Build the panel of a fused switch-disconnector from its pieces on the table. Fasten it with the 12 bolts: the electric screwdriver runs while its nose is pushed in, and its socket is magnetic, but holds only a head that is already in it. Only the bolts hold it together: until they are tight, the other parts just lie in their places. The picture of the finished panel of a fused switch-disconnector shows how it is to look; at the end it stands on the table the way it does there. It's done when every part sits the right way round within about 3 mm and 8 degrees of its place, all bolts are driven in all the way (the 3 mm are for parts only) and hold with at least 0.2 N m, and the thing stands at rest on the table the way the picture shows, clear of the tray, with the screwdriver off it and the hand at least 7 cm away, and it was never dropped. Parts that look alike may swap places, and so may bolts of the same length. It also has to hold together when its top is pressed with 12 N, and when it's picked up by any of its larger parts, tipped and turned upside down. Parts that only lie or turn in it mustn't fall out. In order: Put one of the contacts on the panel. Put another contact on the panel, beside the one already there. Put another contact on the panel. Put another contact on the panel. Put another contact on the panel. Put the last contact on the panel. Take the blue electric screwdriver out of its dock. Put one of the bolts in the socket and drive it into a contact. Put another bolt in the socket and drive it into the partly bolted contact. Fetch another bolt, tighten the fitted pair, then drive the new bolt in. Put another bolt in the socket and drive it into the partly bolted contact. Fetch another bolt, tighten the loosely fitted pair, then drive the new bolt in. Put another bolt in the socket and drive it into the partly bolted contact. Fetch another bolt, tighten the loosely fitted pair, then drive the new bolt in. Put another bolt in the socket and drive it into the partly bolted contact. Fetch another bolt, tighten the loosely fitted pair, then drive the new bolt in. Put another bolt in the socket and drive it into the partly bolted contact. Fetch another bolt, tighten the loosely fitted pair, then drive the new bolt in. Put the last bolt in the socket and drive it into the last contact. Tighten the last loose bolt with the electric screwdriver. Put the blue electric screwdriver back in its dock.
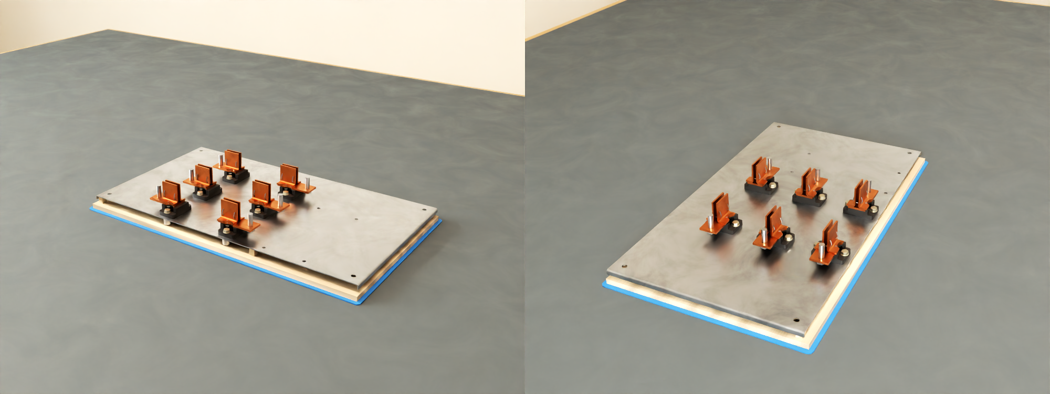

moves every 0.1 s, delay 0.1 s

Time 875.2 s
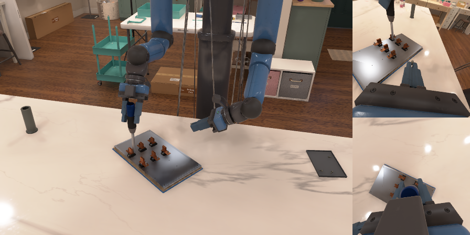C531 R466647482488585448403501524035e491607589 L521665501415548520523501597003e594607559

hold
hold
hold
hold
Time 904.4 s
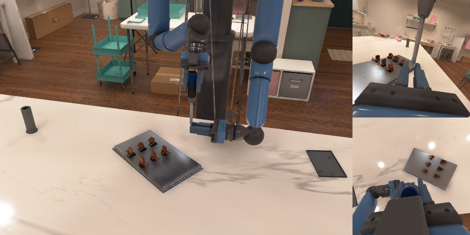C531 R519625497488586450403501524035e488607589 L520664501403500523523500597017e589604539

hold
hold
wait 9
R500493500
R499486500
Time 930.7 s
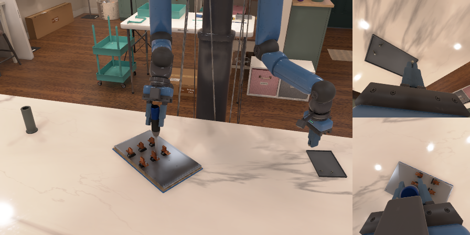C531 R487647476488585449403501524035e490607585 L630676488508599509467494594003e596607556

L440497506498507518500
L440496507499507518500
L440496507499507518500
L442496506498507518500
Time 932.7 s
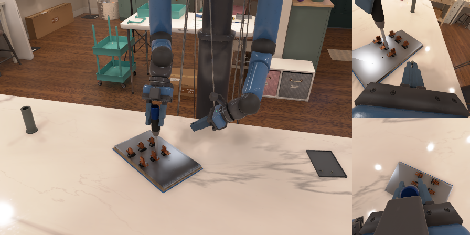C531 R487646476488585449403501524035e490607585 L521665501418554520523500597003e595607561

hold
hold
hold
hold
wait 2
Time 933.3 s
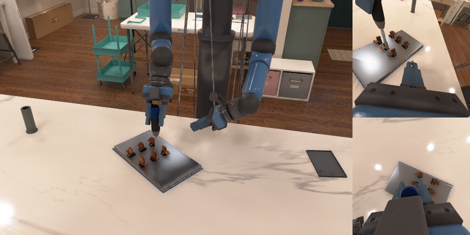C531 R487646476489585449403501524035e490607585 L521665501418554519523500597003e595607561

hold
hold
hold
hold
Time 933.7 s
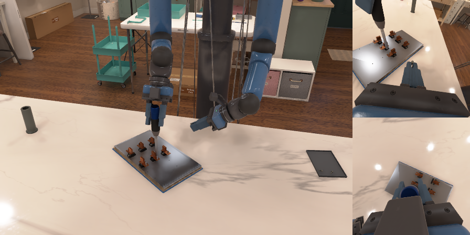C531 R487646476488585449403501524035e490607585 L521665501418554519523500597003e595607561

hold
hold
hold
hold
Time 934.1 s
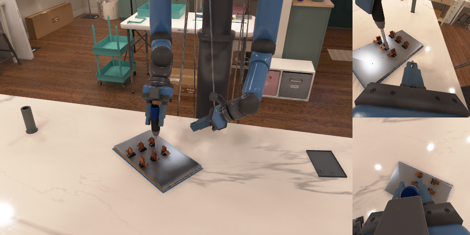C531 R487646476488585449403501524035e490607585 L521665501418554519523500597003e595607561

hold
hold
hold
hold
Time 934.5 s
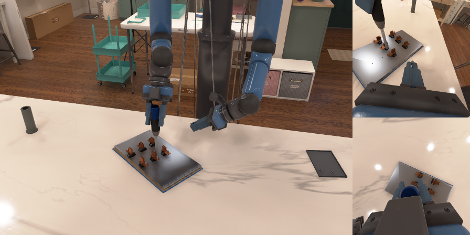C531 R487646476488585449403501524035e490607585 L521665501418554519523500597003e595607561

hold
hold
hold
hold
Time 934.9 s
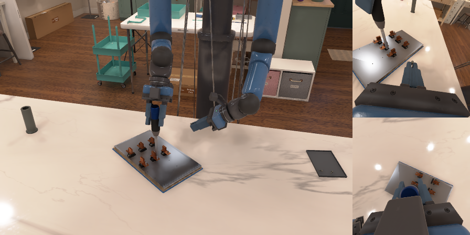C531 R487646476488585449403501524035e490607585 L521665501418554519523500597003e595607561

hold
hold
hold
hold
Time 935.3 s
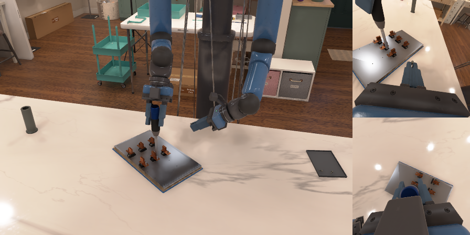C531 R487646476488585449403501524035e490607585 L521665501418554519523500597003e595607561

hold
hold
hold
hold
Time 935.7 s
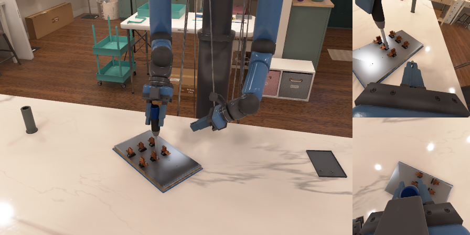C531 R487646476488585449403501524035e490607585 L521665501418554519523500597003e595607561

hold
hold
hold
hold
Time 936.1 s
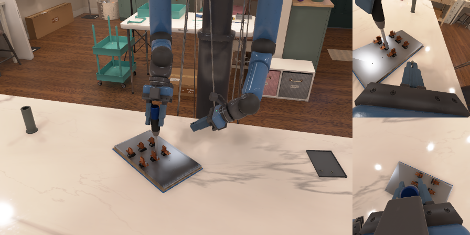C531 R487646476488585449403501524035e490607585 L521665501418554519523500597003e595607561

hold
hold
hold
hold
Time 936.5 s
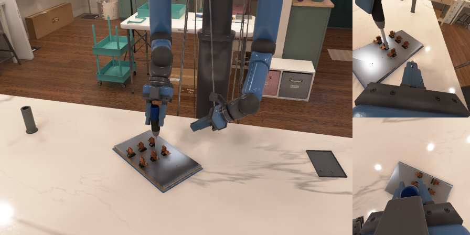C531 R487646476488585449403501524035e490607585 L521665501418554519523500597003e595607561

hold
hold
hold
hold
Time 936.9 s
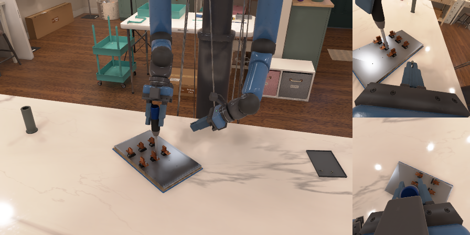C531 R487646476488585449403501524035e490607585 L521665501418554519523500597003e595607561

R500498500
R500491500
R500482501
R503474503
